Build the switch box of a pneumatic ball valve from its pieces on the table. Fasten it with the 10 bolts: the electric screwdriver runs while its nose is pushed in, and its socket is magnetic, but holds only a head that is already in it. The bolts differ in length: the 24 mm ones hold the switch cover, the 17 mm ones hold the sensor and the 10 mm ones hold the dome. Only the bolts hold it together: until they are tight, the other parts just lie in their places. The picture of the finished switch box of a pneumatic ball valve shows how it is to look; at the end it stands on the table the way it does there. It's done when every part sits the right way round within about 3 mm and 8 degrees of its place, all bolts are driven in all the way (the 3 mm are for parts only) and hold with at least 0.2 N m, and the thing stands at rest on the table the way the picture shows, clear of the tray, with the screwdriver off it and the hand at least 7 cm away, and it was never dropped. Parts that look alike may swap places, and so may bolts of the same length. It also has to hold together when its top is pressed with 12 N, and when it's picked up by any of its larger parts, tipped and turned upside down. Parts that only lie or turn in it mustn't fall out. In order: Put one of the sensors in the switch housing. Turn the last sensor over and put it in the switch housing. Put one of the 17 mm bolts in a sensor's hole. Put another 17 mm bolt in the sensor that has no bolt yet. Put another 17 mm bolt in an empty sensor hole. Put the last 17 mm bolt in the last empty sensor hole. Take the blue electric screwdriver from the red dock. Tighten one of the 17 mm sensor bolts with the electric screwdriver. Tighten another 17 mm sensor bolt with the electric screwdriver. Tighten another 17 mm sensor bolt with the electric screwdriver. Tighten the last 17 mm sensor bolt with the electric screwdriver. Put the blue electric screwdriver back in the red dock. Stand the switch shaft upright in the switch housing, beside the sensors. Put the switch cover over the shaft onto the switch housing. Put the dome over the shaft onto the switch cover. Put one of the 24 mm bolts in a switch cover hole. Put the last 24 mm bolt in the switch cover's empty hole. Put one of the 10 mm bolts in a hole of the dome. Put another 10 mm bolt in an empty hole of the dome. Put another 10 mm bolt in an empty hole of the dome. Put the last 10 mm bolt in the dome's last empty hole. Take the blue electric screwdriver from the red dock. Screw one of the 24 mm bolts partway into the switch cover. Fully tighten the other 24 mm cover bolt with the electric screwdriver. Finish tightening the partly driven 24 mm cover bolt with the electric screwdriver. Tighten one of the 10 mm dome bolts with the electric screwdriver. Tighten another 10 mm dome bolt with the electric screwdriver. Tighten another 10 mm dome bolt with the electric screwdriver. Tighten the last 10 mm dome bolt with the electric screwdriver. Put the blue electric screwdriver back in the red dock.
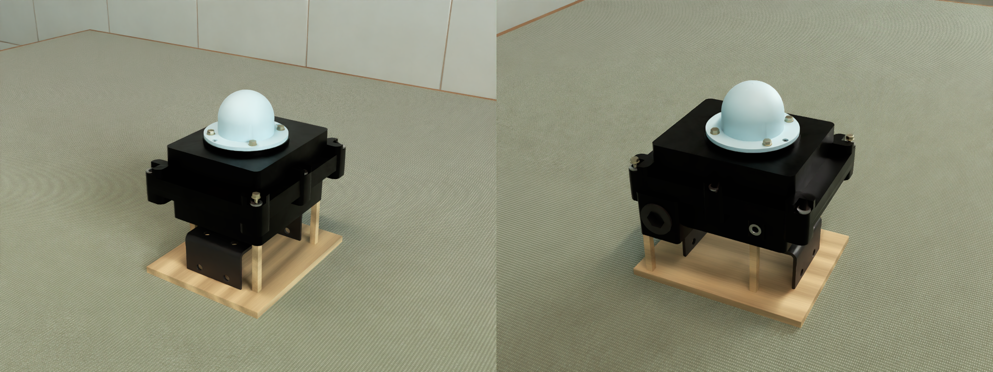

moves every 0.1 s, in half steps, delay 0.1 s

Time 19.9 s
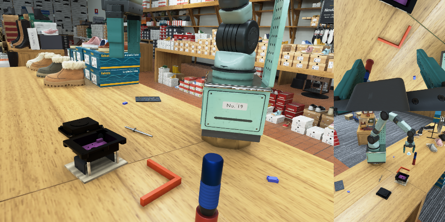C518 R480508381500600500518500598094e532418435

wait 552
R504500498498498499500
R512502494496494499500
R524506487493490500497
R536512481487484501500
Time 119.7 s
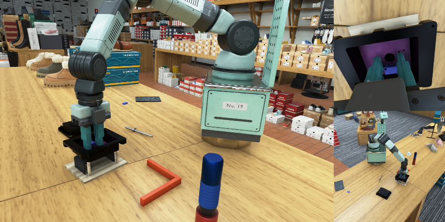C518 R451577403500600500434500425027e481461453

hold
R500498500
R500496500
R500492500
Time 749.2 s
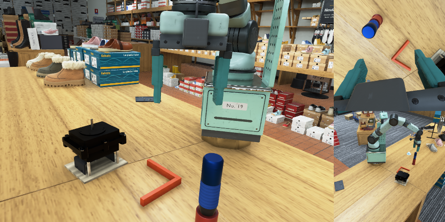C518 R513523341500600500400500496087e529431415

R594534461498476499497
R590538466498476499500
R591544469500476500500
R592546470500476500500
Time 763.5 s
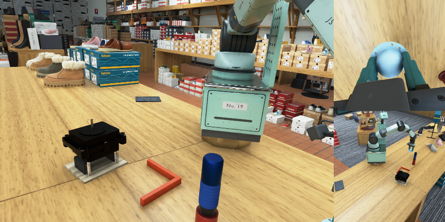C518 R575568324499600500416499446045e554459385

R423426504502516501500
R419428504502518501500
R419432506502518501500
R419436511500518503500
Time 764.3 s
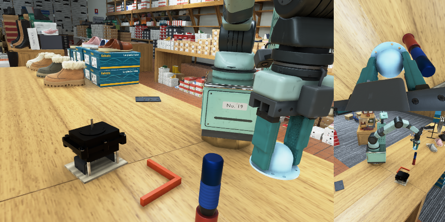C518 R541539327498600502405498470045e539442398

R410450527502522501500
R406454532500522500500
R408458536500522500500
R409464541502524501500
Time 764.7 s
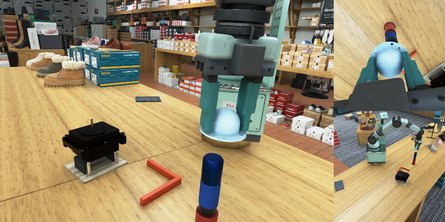C518 R524529332498600503401498484045e532437406

R409468546502526501500
R409476548500524500500
R406480553500524500500
R412488555500526500500
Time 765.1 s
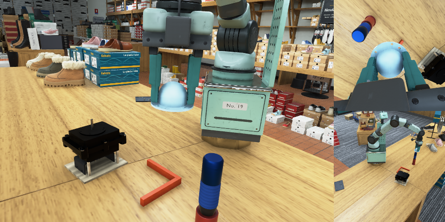C518 R502521342498600503400498504045e526434413

R414494559500528500500
R416500563500526500500
R417506569500526500500
R423514570499526502500
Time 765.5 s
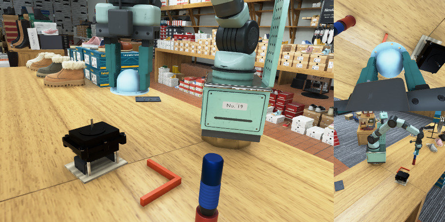C518 R483520354499600503403498523045e520433420

R425520572499526502500
R428526574498526499497
R435534574498526499500
R438540576499526502500
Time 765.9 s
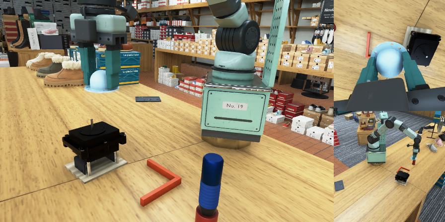C518 R467524369500600503409499541045e513432427

R443546577499526502500
R450552570497524500497
R454558568497522500500
R460564563499518502500
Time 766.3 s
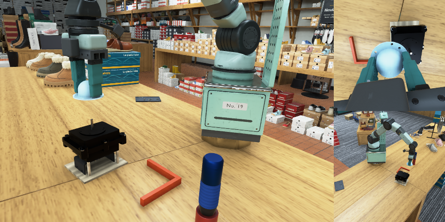C518 R456532383500600502417499556045e507434433

R470562550500514500500
R480554535500510500500
R488540521499506502500
R495524511499504502500
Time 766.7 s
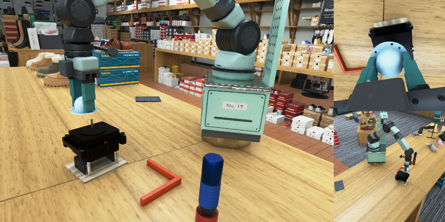C518 R448546396500600501425500566045e501439436

R497512505
R499506502
R500502500
hold
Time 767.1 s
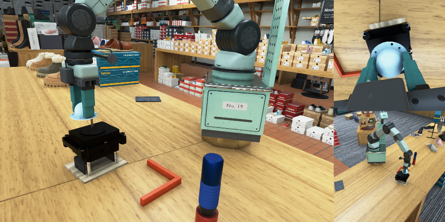C518 R447550398499600500426499567045e499440436

hold
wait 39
R502500501
R503504502
R505506506
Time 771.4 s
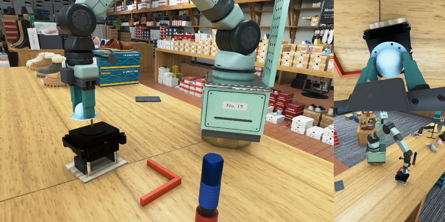C518 R448550398499600500426499567045e500440436

R510510510
R511512513
R512516514
R512518511
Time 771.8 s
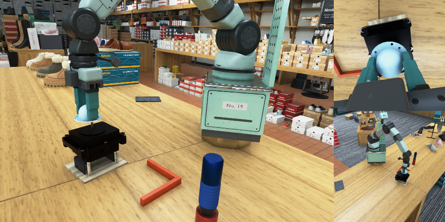C518 R450552400499600500426499567045e500440436

R507520507
R504520505
R500518503
R502516501
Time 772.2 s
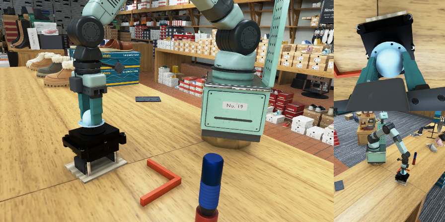C518 R451556401499600500426499567045e499441436

R500514500
R500512500
R500512500
R501512498
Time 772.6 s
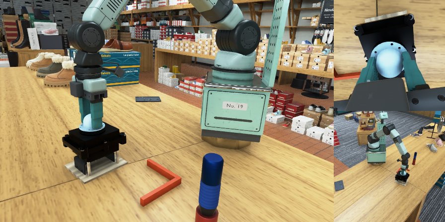C518 R451559401499600500426499567045e498442436

R501510498
R500508500
R500506500
hold
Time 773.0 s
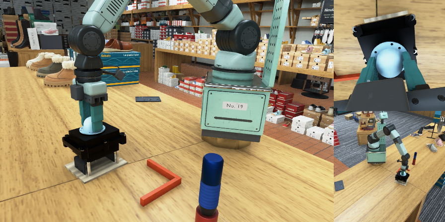C518 R451561401499600500426499567046e497443435

R500502500
R500500500
hold
hold
hold
R500502500
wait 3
R500500500
hold
hold
R500502500
hold
hold
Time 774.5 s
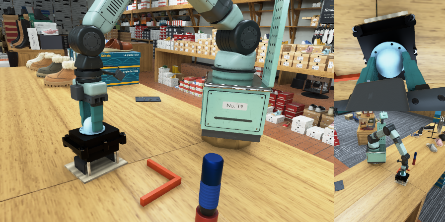C518 R451561401499600500426499567046e497444435

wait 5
Re495504507
hold
hold
hold
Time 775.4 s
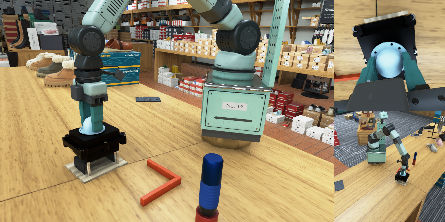C518 R451561401499600500426500567045e496444436

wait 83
R500500500500500500500
hold
hold
hold
hold
hold
hold
hold
hold
hold
hold
hold
hold
hold
hold
hold
hold
hold
hold
hold
hold
hold
hold
hold
hold
hold
hold
R500500500500500500514
R500500500500500500511
hold
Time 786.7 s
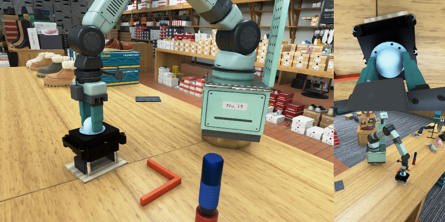C518 R451561401500600500426500567051e496444436

hold
hold
R500496500
R500488500
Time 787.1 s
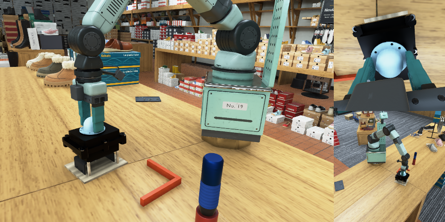C518 R451561401500600500426500567056e496444436

R500476500
R497468505
R491460516498502499500
R484460530497506498497
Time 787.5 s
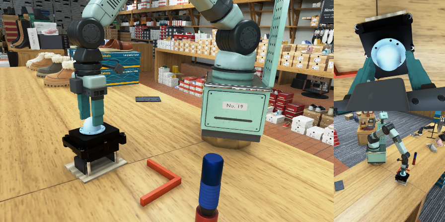C518 R451556402500600500426500567056e498441438

R475464549495508497507
R466472564495510497500
R460482580493512495500
R461488590493512495496
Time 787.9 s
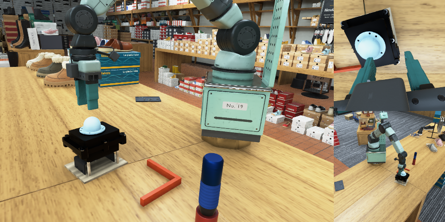C518 R445549413502600496431504572053e498437446

R463492594492512497500
R467496594491514499500
R469500596493514500500
R471500602493514500497
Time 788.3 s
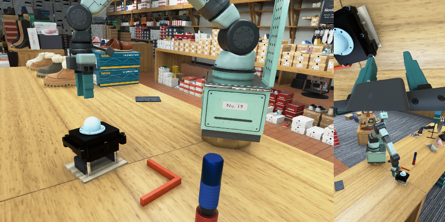C518 R437547433503599490438510578049e495437460

R477500599493514500497
R481502599492514501496
R484504599493514503500
R489506602493514503500
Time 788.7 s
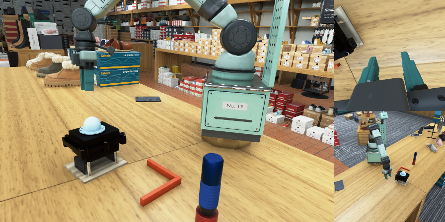C518 R432547452502599485445514583042e494438474

R491506602495514504500
R496508603495512504496
R499510602494514505500
R505512604495514507500
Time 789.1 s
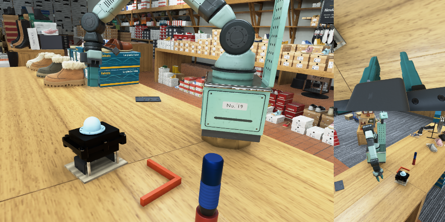C518 R430549476497598480454517587038e495440487

R509514602495514507500
R514514598497512505497
R518514599498514506500
R521514598500514507497
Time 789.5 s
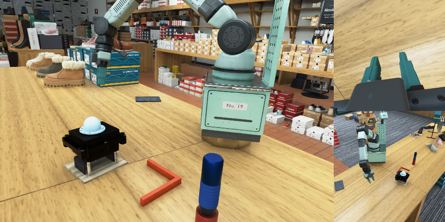C518 R432552498491597477462518591035e499442501

R526518602500514507500
R528518599499512509500
R532520596500512507500
R536520592500512507497
